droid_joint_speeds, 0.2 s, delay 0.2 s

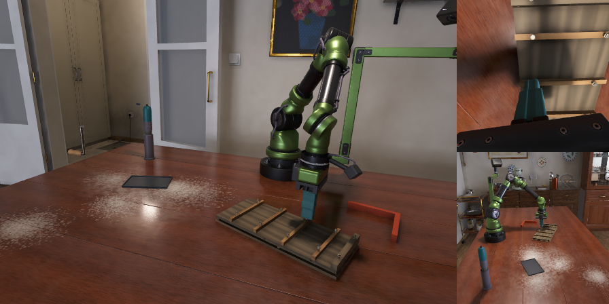R joints -48 35 -40 108 14 56 82, 390 117 49, 0 -1 -100, 97 -23 0, 0. Camera 1030 119 371, -91 -30 -27, -32 95 3

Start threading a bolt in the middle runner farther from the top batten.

[0.00, -0.01, 0.00, 0.00, -0.01, 0.01, 0.00, 0.68]
